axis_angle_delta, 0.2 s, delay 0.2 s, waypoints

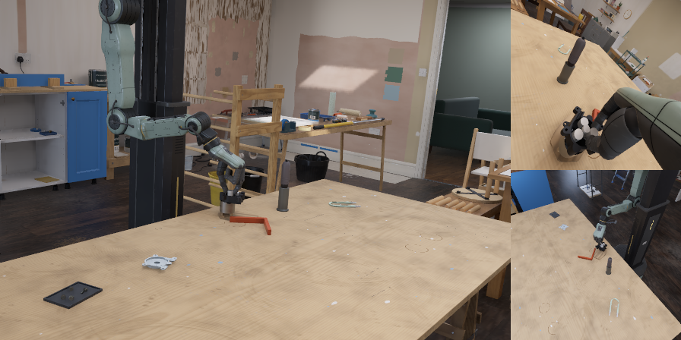R -70 461 107, 0 1 -100, -51 86 1, 5, tips 20 39 148, 21 72 150, 8 54 75, -14 52 67. Base. Camera 1361 1730 615, -76 -62 -22, -64 76 7

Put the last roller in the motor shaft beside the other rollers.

position: 0.1 0.1 -0.1; rotation: -0.42 -0.65 -0.64 0.8; gripper: 0.0; thumb: 0.2 1.4 -0.5; index: 0.3 -1.6 -0.6; middle: 0.0 0.0 0.0; ring: 0.0 0.0 0.0
base: 0.0 0.0 0.0
